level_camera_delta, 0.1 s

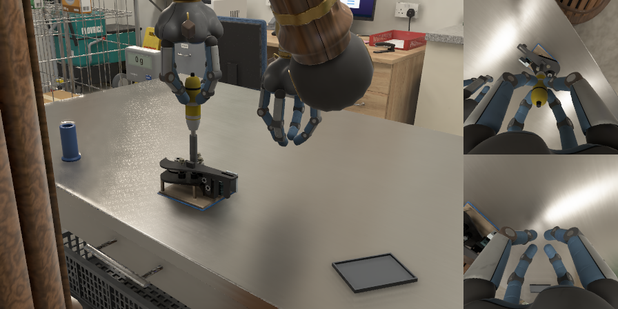R 131 381 1061, 0 100 -1, 88 0 -47, 28, tips 0 -24 179, 23 0 179, 0 23 179, -24 0 179. L -78 261 969, 3 100 1, -64 3 -77, 25, tips 0 21 177, 23 1 178, 0 -23 177, -21 1 178. Base. Camera 488, 0 37 93, 100 -1 0

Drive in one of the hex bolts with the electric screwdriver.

R500500500500500500499t500500500i501500500m500500500r500500500 L499503500500500500486t503480488i469497481m501536475r528498482
